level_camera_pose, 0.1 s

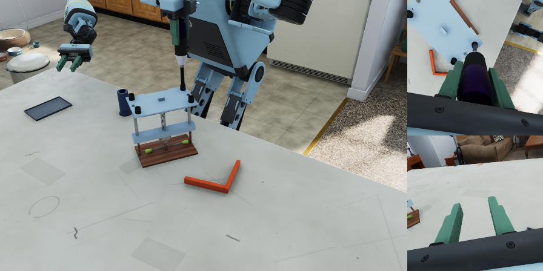R -488 584 1230, -10 15 -98, -99 0 10, 40. L -71 407 1044, -1 100 1, 50 0 86, 37. Base. Camera 762, -1 58 81, 100 1 0
R378646557490515402401500510040 L482602511499600501550500586037 B500500500

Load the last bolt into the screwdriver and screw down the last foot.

L482603511498600501550500586001
